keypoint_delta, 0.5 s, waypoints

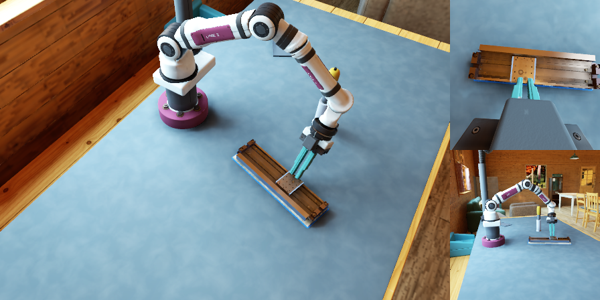R 210 903 605, -37 87 -32, -65 0 76, 10. Camera 946, 0 80 61, 100 0 0

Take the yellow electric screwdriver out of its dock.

R501482502500501500500501500
